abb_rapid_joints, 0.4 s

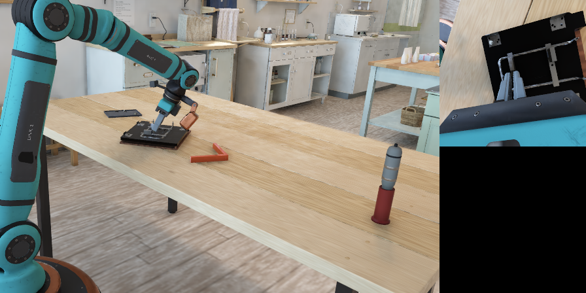R joints -2 9 106 22 79 52, 666 108 819, -24 36 -90, 84 55 0, 6. Base. Camera -366 -1097 1297, 72 62 -32, 67 -74 7
MoveAbsJ [-2.4,9.3,106.3,22.1,78.8,52.2], vmax, fine, tool0;
g_MoveTo 6.0;
Set_base [0.0,0.0,0.0];

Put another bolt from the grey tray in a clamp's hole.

MoveAbsJ [-2.4,9.5,106.5,22.1,78.3,52.0], vmax, fine, tool0;
g_MoveTo 0.2;
Set_base [0.0,-0.1,0.0];
